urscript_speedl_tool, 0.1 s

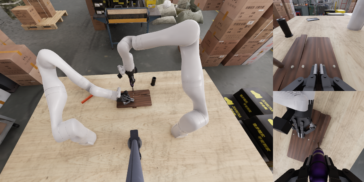R -41 632 530, 7 100 -1, -41 4 91, 33. L -47 771 428, 82 56 7, 7 1 -100, 6. Camera 814, 0 83 56, 100 0 0

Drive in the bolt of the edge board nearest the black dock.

speedl(in_tool([-0.026, -0.011, 0.010, -0.08, 0.14, 0.00]), a=5) # right
rq_move(186) # right
speedl(in_tool([0.000, 0.000, 0.000, 0.00, 0.00, 0.00]), a=5) # left
rq_move(232) # left
